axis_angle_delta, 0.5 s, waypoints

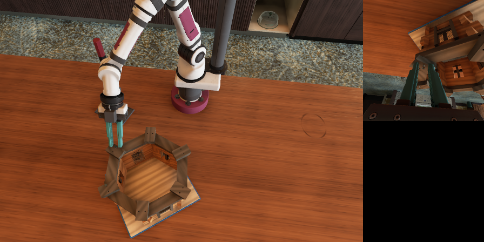R 357 -213 195, 49 0 -87, -6 100 -3, 19. Camera 707 46 936, -53 -6 -85, -12 99 0

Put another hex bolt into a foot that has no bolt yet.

position: 0.0 0.0 0.0; gripper: 1.2
